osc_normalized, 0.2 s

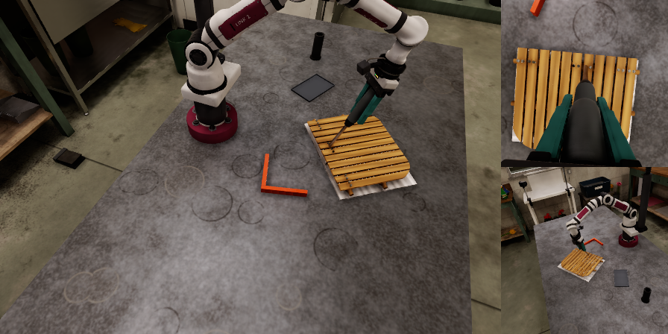R 445 66 150, -19 -14 -97, -57 82 -1, 34. Camera 403 -648 745, -23 56 -79, 93 38 0

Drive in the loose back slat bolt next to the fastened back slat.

[-0.004, 0.002, 0.039, -0.009, 0.005, 0.000, 0.39]
